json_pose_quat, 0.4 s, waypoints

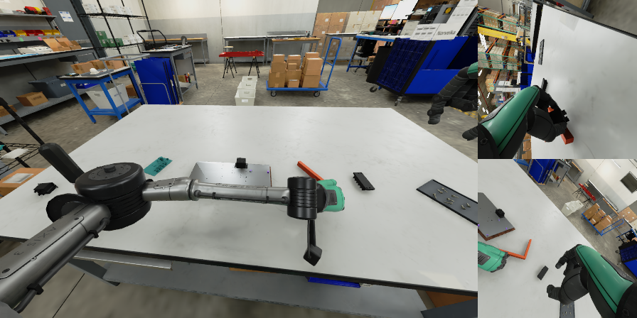R 497 -333 289, 0 0 -100, 97 26 0, 24, tips 15 20 124, 15 74 125, 7 44 74, -10 40 66, -21 40 59. L 506 -170 30, 60 6 -80, -10 100 0, 12, tips 15 -28 124, 15 -66 125, 7 -45 63, -10 -43 56, -22 -42 51. Base. Head 6 25. Camera 206 10 431, 76 10 -64, 11 -99 -3
{"right": {"position": [0.497, -0.333, 0.289], "rotation": [0.000, 0.609, 0.793, 0.000], "gripper": 0.024, "thumb": [0.015, 0.020, 0.124], "index": [0.015, 0.074, 0.125], "middle": [0.007, 0.044, 0.074], "ring": [-0.010, 0.040, 0.066], "little": [-0.021, 0.040, 0.059]}, "left": {"position": [0.506, -0.170, 0.030], "rotation": [0.318, -0.047, 0.947, 0.014], "gripper": 0.012, "thumb": [0.015, -0.028, 0.124], "index": [0.015, -0.066, 0.125], "middle": [0.007, -0.045, 0.063], "ring": [-0.010, -0.043, 0.056], "little": [-0.022, -0.042, 0.051]}, "base": [0.000, 0.000, 0.000], "head": [0.109, 0.433]}

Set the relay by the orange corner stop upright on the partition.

{"right": {"position": [0.498, -0.333, 0.289], "rotation": [-0.003, 0.612, 0.791, 0.003], "gripper": 0.023, "middle": [0.007, 0.043, 0.073], "little": [-0.022, 0.040, 0.059]}, "left": {"position": [0.502, -0.176, 0.070], "rotation": [0.212, -0.035, 0.977, 0.010], "gripper": 0.000, "thumb": [0.017, -0.046, 0.119], "index": [0.018, -0.049, 0.120], "little": [-0.021, -0.042, 0.051]}}
